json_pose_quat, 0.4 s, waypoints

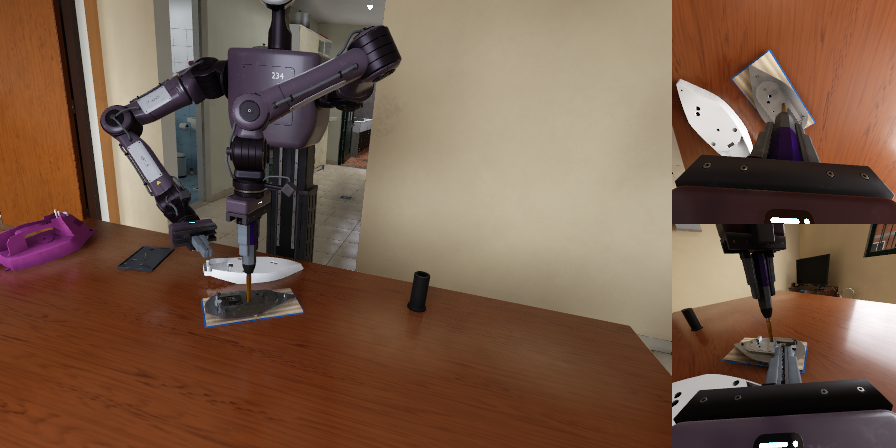R 436 -13 99, 58 79 -19, 81 -59 0, 2. L 496 134 161, 0 0 -100, 100 -1 0, 29. Base. Camera 1191 495 493, -92 -22 -32, -26 96 8
{"right": {"position": [0.436, -0.013, 0.099], "rotation": [0.288, -0.690, -0.349, -0.566], "gripper": 0.002}, "left": {"position": [0.496, 0.134, 0.161], "rotation": [0.001, 0.712, 0.702, -0.002], "gripper": 0.029}, "base": [0.000, 0.000, 0.000]}

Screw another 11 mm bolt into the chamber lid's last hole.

{"right": {"gripper": 0.000}, "left": {"position": [0.496, 0.135, 0.158], "rotation": [0.001, 0.712, 0.702, -0.001], "gripper": 0.000}}
